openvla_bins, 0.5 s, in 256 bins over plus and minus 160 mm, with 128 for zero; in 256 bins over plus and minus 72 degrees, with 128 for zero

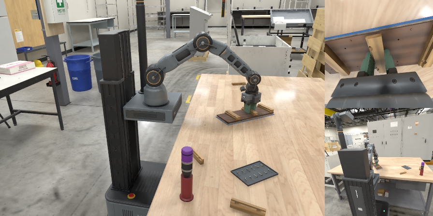R 496 10 1466, 3 92 38, 92 -17 35, 27. Base. Camera 616, -3 -92 -38

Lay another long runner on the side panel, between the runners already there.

128 131 129 128 128 128 112 128 128 128
